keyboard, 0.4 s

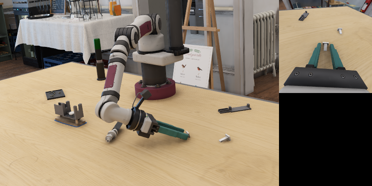R 84 491 1105, 87 45 18, 20 0 -98, 31. Camera 505, -3 30 95, 100 9 0

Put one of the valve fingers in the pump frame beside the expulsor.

> r1 s1 k1 j6
